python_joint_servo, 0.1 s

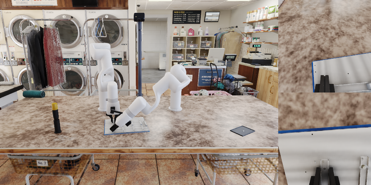R joints 60 0 -38 156 -1 25 -162, 375 -205 34, 0 -1 -100, -9 100 -1, 11. L joints 2 61 49 99 3 8 -71, 529 -185 39, 2 -73 -69, -100 -1 -2, 0. Camera 1715 -6 627, -96 0 -27, 0 100 0
right.servo_j([1.046, -0.001, -0.666, 2.717, -0.016, 0.429, -2.834])
right.gripper.move(0.011)
left.servo_j([0.037, 1.069, 0.854, 1.730, 0.051, 0.133, -1.235])
left.gripper.move(0.000)

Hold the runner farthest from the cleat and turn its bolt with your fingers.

right.servo_j([1.046, -0.001, -0.665, 2.717, -0.020, 0.429, -2.830])
right.gripper.move(0.000)
left.servo_j([0.057, 1.094, 0.816, 1.738, 0.056, 0.112, -1.225])
